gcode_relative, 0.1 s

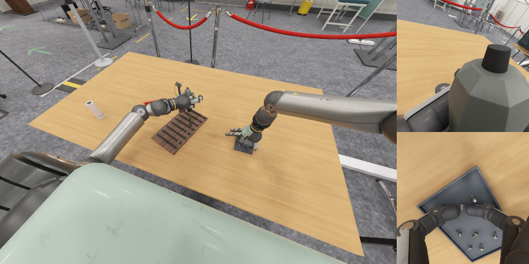R 535 -78 4, -9 10 -99, 46 89 5, 6, tips 0 -13 129, 23 103 129, 0 11 131, -23 102 129. L 653 211 158, 78 -60 -16, -54 -78 32, 0, tips 0 -3 138, 23 33 50, 0 16 77, -23 33 49. Base. Head 20 55. Camera 123 26 635, 54 20 -82, 35 -94 0

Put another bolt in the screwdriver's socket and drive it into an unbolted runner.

T1 G91 G1 X0.0 Y0.0 Z0.0 A0.0 B0.0 C0.0 S6.7
T2 G91 G1 X0.1 Y-0.2 Z-1.2
